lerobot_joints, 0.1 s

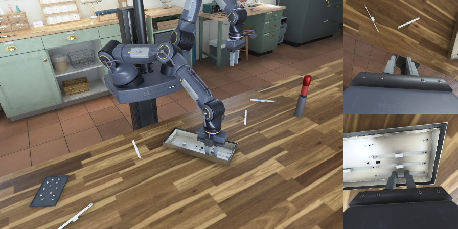R joints -30 93 -49 42 36 62 63, 626 -2 23, 0 0 -100, 83 55 -1, 24. L joints 1 4 -16 116 -22 56 15, 343 340 272, 0 0 -100, 34 -94 0, 30. Torso joints 562. Base. Camera 1277 -508 742, -76 38 -53, 48 87 -6
{"right_j1.pos": -30.4, "right_j2.pos": 93.2, "right_j3.pos": -48.9, "right_j4.pos": 41.5, "right_j5.pos": 36.0, "right_j6.pos": 62.0, "right_j7.pos": 63.0, "right_grip.pos": 22, "left_j1.pos": 0.5, "left_j2.pos": 3.6, "left_j3.pos": -16.0, "left_j4.pos": 116.2, "left_j5.pos": -22.1, "left_j6.pos": 56.3, "left_j7.pos": 15.2, "left_grip.pos": 28, "t1.pos": 561.6, "forward.pos": 0.0, "left.pos": 0.0, "turn_left.pos": 0.0}

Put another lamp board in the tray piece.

{"right_j1.pos": -30.4, "right_j2.pos": 93.2, "right_j3.pos": -48.9, "right_j4.pos": 41.4, "right_j5.pos": 36.0, "right_j6.pos": 62.1, "right_j7.pos": 63.1, "right_grip.pos": 28, "left_j1.pos": 0.5, "left_j2.pos": 3.6, "left_j3.pos": -16.0, "left_j4.pos": 116.2, "left_j5.pos": -22.1, "left_j6.pos": 56.3, "left_j7.pos": 15.2, "left_grip.pos": 28, "t1.pos": 561.6, "forward.pos": 0.0, "left.pos": 0.0, "turn_left.pos": 0.0}
